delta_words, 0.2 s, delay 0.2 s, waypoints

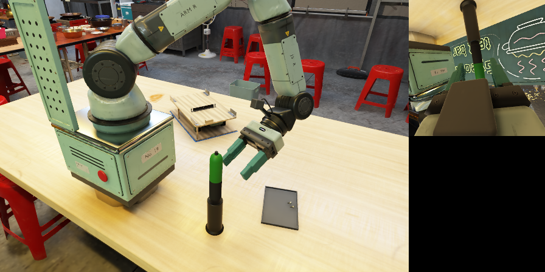R 74 405 533, -70 49 -53, 60 -1 -80, 60. Camera 579, 0 51 86, 100 1 0

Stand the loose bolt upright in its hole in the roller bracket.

R right 8 up 1 away 6 tipaway 0
